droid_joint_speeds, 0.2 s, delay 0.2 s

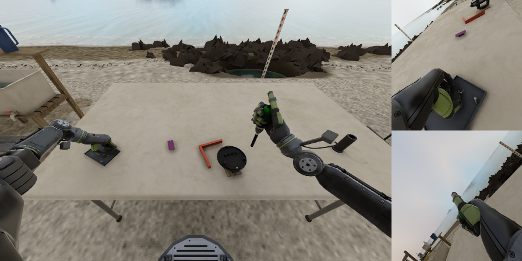R joints 10 63 -24 124 96 12 52, 473 -176 304, 32 93 19, 92 -35 17, 0, tips 65 95 80, 22 45 80, 5 35 69, -11 32 67, -29 47 75. L joints 65 49 -79 32 128 -76 -85, 516 441 -3, -15 -10 -98, -53 85 0, 0, tips 18 -41 105, 19 -54 107, 7 -45 63, -10 -43 56, -22 -42 51. Torso joints 370. Base. Head 0 45. Camera 103 0 581, 71 0 -71, 0 -100 0

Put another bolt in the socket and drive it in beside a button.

[0.00, 0.00, 0.00, 0.00, 0.00, 0.00, 0.00, 1.00, 0.000, 0.000, 0.000, 0.000, 0.000, 0.000, 0.000, 0.000, 0.000, 0.000, 0.000, 0.000, 0.000, 0.000, 0.000, 0.06, 0.07, 0.01, 0.13, -0.04, -0.02, 0.10, 1.00, 0.000, 0.000, 0.000, 0.000, 0.000, 0.000, 0.000, 0.000, 0.000, 0.000, 0.000, 0.000, 0.000, 0.000, 0.000, 0.000, 0.000, 0.000, 0.00, 0.00, 0.00]
